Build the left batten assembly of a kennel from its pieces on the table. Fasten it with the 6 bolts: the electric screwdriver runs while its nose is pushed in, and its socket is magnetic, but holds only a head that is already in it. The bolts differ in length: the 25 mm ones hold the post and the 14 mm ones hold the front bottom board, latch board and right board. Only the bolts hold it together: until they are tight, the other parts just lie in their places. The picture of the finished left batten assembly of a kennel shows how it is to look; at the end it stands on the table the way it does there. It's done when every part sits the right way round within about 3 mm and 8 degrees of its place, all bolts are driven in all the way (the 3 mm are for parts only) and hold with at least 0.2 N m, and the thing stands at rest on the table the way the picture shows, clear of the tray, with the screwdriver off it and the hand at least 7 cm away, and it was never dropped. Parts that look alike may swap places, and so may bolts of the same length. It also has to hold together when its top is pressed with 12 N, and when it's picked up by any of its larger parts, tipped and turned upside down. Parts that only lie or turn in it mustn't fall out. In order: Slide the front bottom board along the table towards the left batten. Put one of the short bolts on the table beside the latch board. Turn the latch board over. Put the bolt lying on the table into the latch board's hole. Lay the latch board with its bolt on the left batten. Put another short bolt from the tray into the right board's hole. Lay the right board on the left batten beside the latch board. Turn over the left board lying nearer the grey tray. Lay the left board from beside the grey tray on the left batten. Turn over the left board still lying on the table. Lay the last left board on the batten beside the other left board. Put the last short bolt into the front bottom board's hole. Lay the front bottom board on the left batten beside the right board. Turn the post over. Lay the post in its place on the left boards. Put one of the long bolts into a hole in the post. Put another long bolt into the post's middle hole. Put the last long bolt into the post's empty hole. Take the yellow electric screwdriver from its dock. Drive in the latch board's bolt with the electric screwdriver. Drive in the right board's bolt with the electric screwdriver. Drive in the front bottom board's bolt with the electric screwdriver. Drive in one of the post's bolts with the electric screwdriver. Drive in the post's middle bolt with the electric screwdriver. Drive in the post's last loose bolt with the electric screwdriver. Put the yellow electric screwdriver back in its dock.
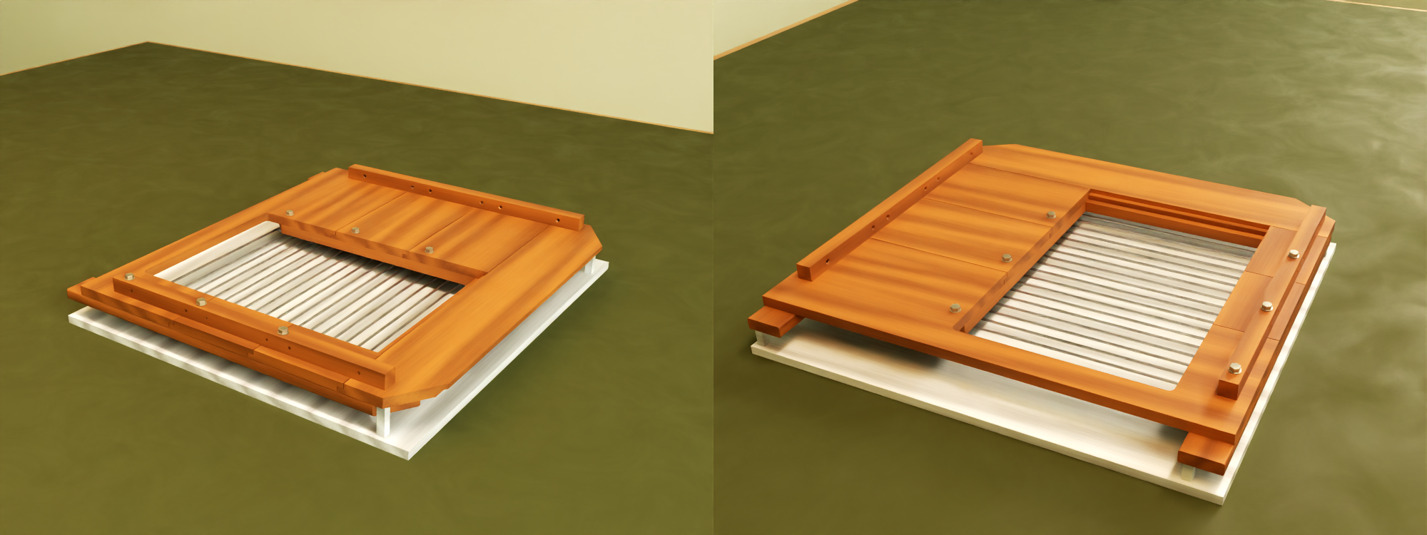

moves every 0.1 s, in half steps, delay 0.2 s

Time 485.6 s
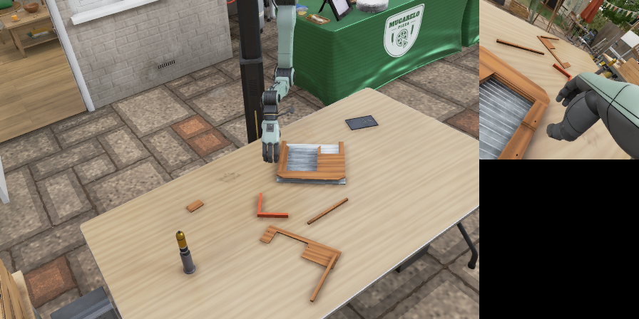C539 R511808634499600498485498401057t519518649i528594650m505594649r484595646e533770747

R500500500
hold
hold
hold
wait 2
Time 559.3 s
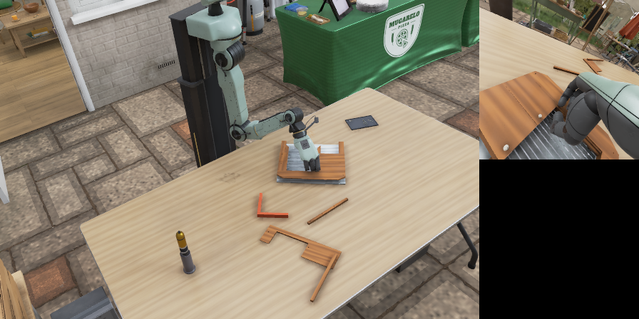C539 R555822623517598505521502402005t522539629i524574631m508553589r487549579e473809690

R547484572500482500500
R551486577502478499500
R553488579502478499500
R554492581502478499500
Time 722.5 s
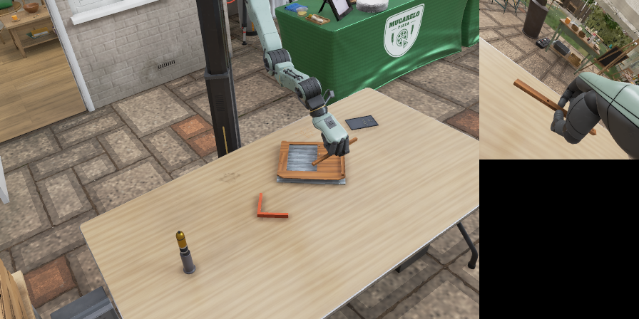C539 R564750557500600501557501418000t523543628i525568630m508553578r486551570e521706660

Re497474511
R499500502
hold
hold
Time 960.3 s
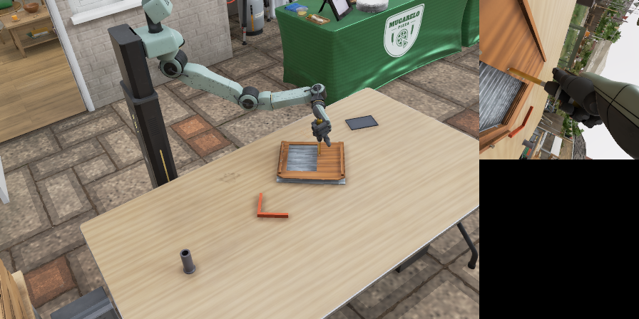C539 R554793639432535436570504428000t580614595i528539586m507537571r485538565e486776708

R498510499
hold
hold
hold
R498510499
hold
hold
hold
R498512499
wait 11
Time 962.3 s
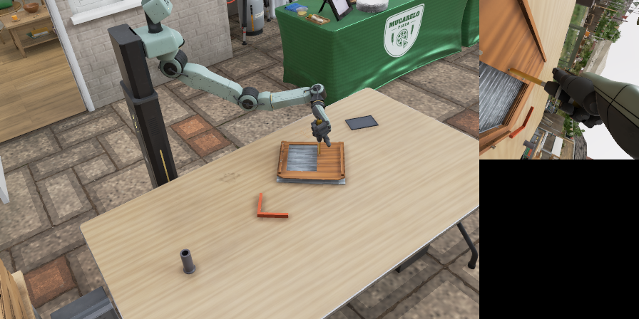C539 R554794639432536436570504429000t580614595i528539586m507537571r485538564e485776708

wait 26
R500508500
R501502502
R502496501
R502488501
R501478502
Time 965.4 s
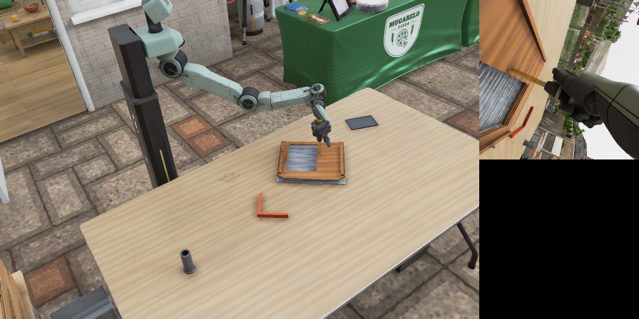C539 R554793639432536436570504429000t580614595i528539586m507537571r485538564e485776708

R501472502
R498478501500500500500r499502497
hold
hold
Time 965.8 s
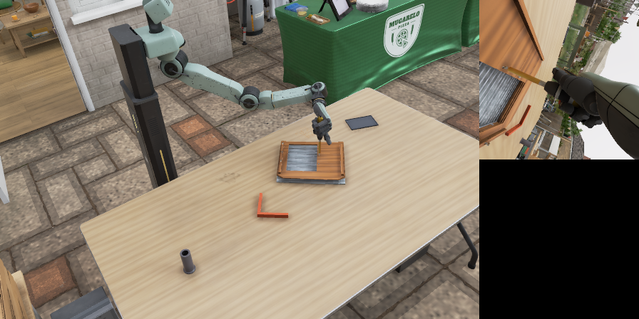C539 R554789639431533435570504428000t580614595i528539586m507537571r485538564e486775709

hold
hold
hold
hold
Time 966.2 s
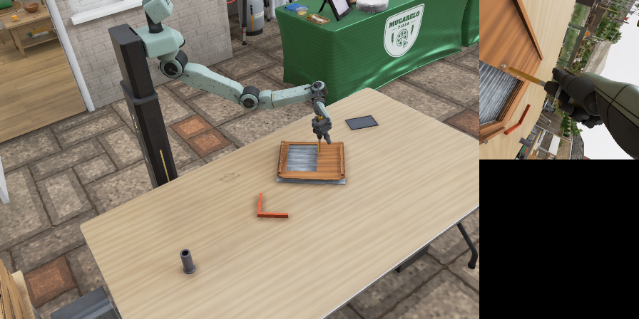C539 R554789639431533435570505428000t580614595i528539586m507537571r485538564e486774708

hold
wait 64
R501500502
R500506500
R498508501
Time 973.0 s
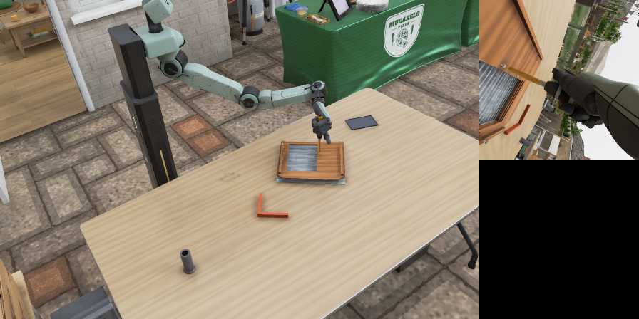C539 R554789639431533435570505428000t580614595i528539586m507537571r485538564e486774708

R498508501
R500504500
R500502500
hold
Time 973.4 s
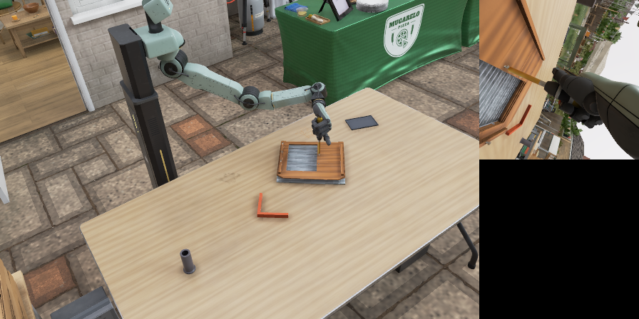C539 R554791639431533435570505428000t580614595i528539586m507537571r485538564e486775709

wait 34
R500504500
R500508500
R498508501
R498508501
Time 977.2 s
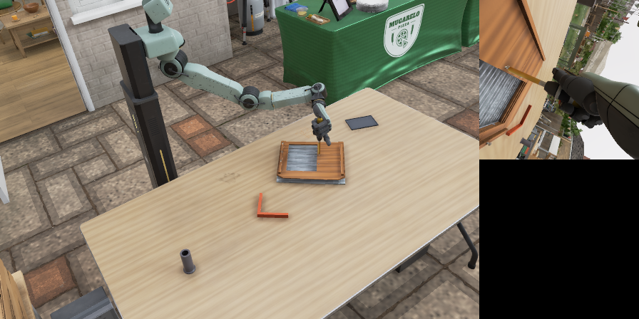C539 R554792639431533435570505428000t580614595i528539586m507537571r485538564e486775709

R498510499
R498508499
R496508499
R498508499
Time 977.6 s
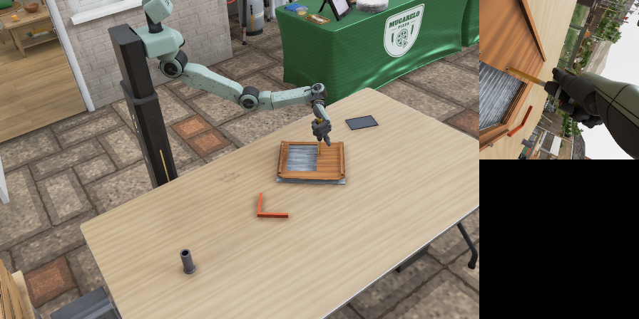C539 R554793639432534435570504428000t580614595i528539586m507537571r485538564e486775708

R497510497
R497510497
R496510499
R496512499
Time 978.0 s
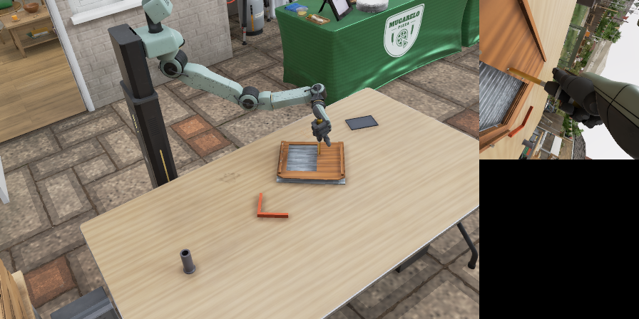C539 R554793639432535436570504429000t580614595i528539586m507537571r485538564e486776708

hold
R497512497
hold
R498512499
R498514499
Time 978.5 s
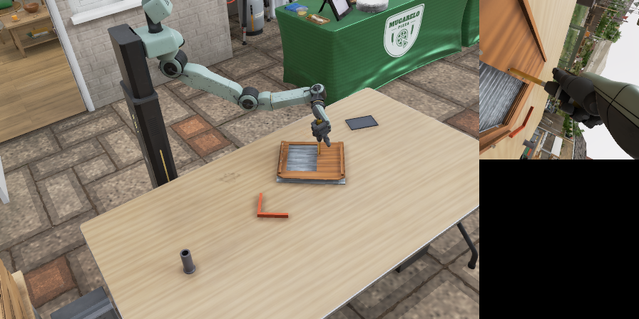C539 R554794639432535436570504429000t580614595i528539586m507537571r485538564e485776708

hold
hold
hold
hold
hold
R498516499
hold
R498514499
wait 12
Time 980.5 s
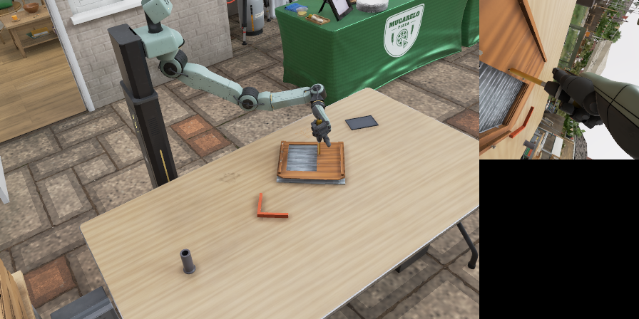C539 R554794639432536436570504429000t580614595i528539586m507537571r484538564e485776708

hold
hold
hold
hold
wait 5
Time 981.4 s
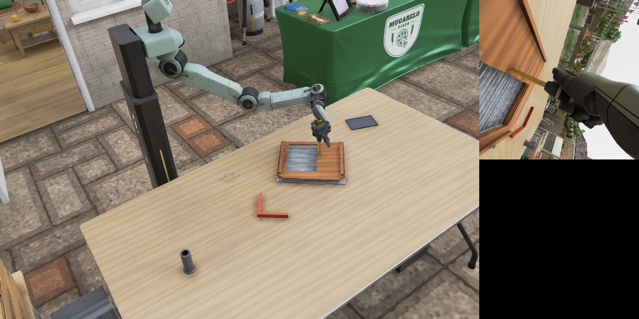C539 R554794639432536436570504429000t580614595i528539586m507537571r484538564e485776708

hold
hold
hold
hold
hold
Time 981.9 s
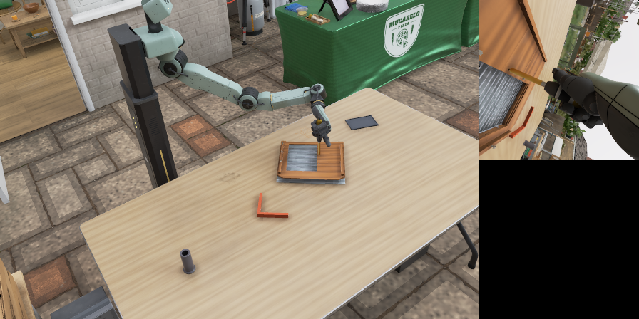C539 R554794639432536436570504429000t580614595i528539586m507537571r484538564e485776708

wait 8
R498510499
R500506500
R501500502
R501492502
R501482502
R500476500
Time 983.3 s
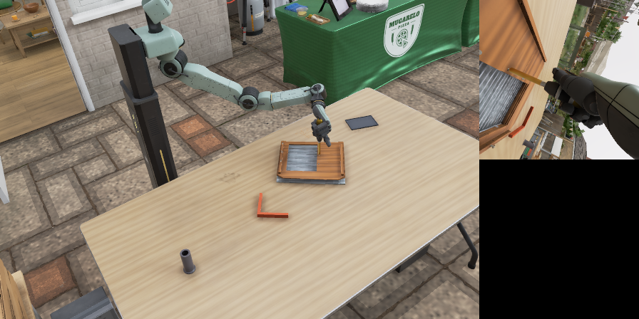C539 R554793639432535436570504429000t580614595i528539586m507537571r484538564e486776708

R500474500
hold
hold
hold
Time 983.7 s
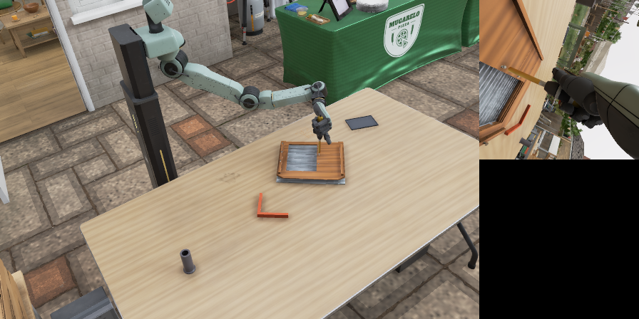C539 R554789639431533435570505428000t580614595i528539586m507537571r485538564e486774708

hold
hold
hold
hold
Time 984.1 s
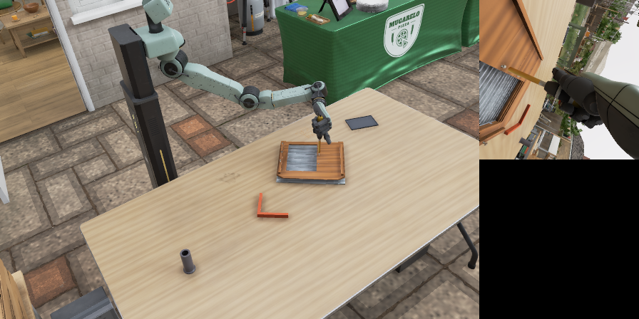C539 R554789639431533435570505428000t580614595i528539586m507537571r485538564e486774708

hold
hold
hold
hold
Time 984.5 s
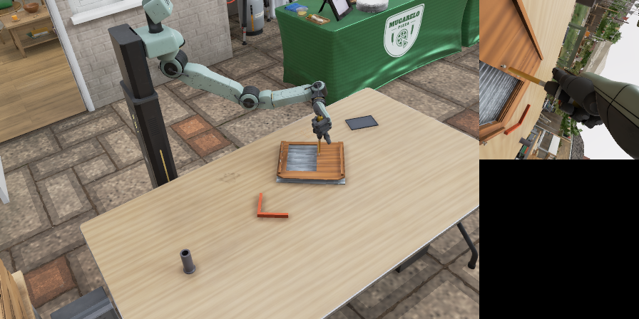C539 R554789639431533435570505428000t580614595i528539586m507537571r485538564e486774708

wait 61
R500502500
R498506501
R498508501
R498508501
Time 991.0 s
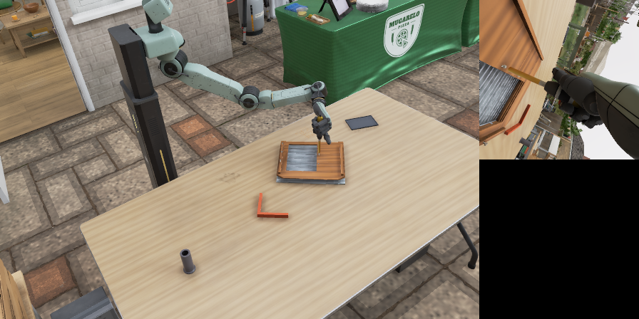C539 R554790639431533435570505428000t580614595i528539586m507537571r485538564e486774708

hold
hold
R501498502
hold
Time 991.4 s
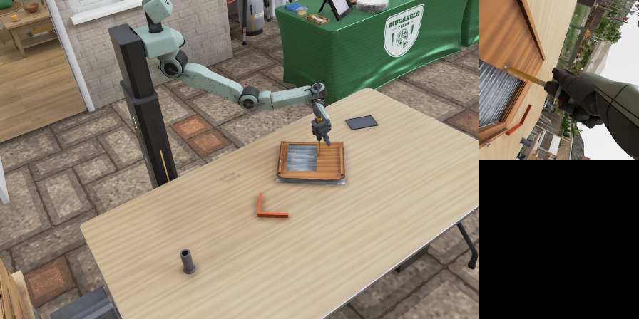C539 R554791639431533435570505428000t580614595i528539586m507537571r485538564e486775709

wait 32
R500502500
R500506500
R498506501
R498508501
R499508498
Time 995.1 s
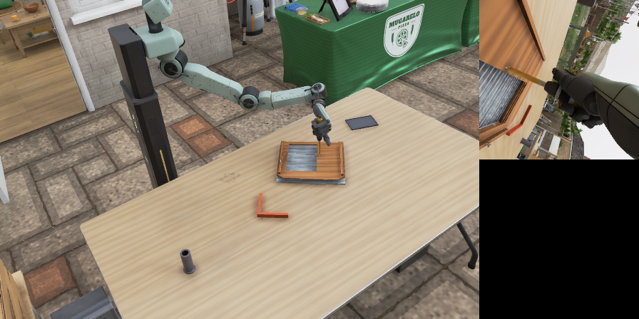C539 R554792639431533435570505428000t580614595i528539586m507537571r485538564e486775709

R498508499
R498508499
R498508499
R497510497
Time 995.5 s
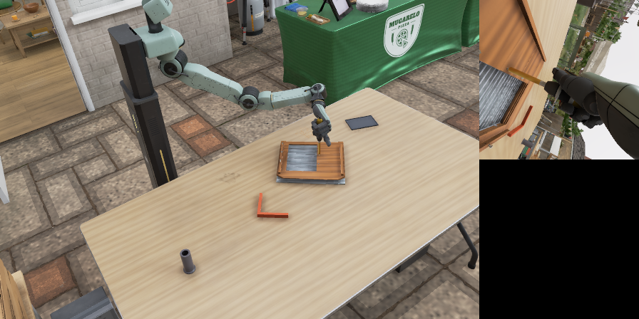C539 R554793639432534435570504428000t580614595i528539586m507537571r485538564e486775709

hold
R498510499
R496510499
hold
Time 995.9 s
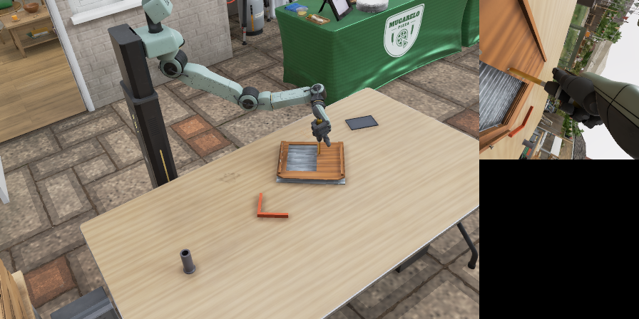C539 R554793639432535436570504429000t580614595i528539586m507537571r485538564e485776708

R498510499
R498512499
hold
hold
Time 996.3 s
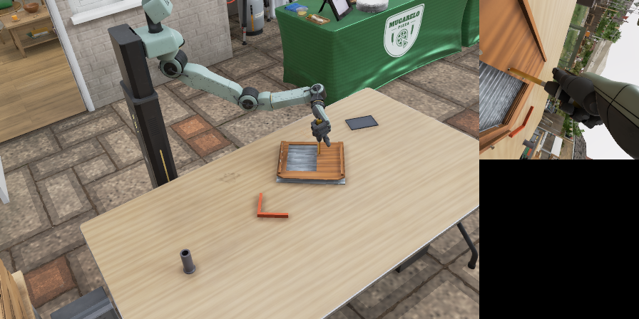C539 R554794639432535436570504429000t580614595i528539586m507537571r484538564e485776708

R498512499
hold
hold
hold
hold
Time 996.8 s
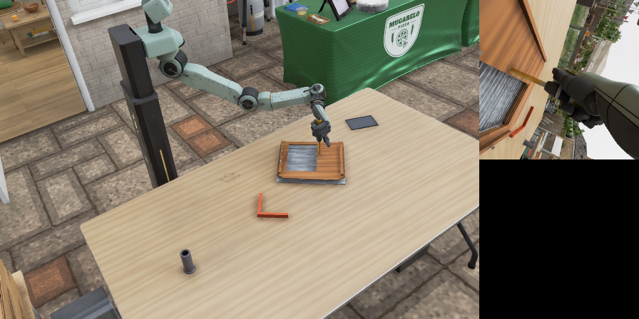C539 R553794639432536436570504429000t580614595i528539586m507537571r484538564e485776708

R498514499
hold
R498512499
hold
hold
R498514499
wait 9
R498516499
hold
R498514499
hold
hold
R498516499
hold
hold
hold
hold
Rr500502497
hold
hold
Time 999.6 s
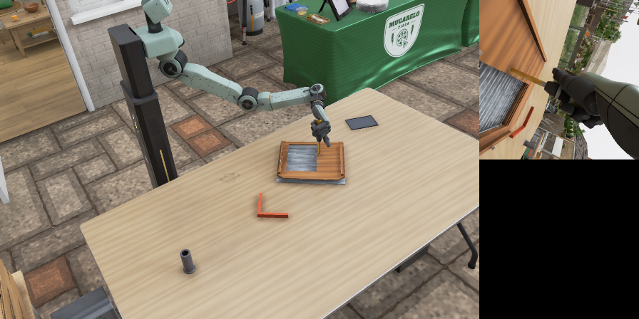C539 R553794639432536436570504429000t580614595i528539586m507537571r484537564e485776708

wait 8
R498514501
R498512501
R500508500
R500502500
R501494502497500505500
R501486502
R501476502
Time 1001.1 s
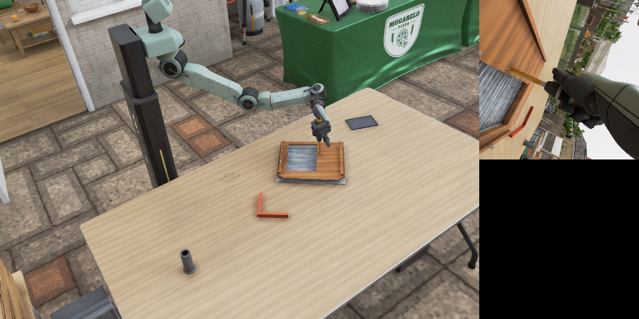C539 R554793639432536436570504429000t580614595i528539586m507537571r485537564e485776708

R500474500i500500496
R498484501
hold
hold
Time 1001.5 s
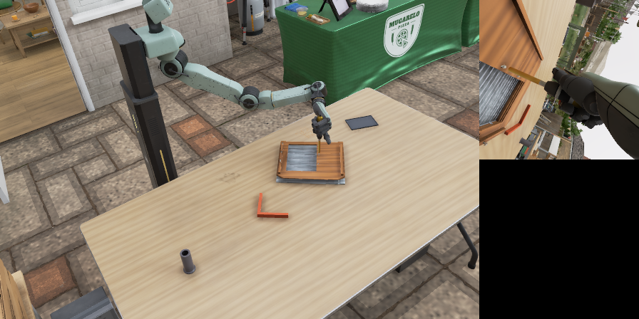C539 R554789639431533435570505429000t580614595i528539586m507537571r485537564e486775709

R502500501500500500500
hold
R498498501
hold
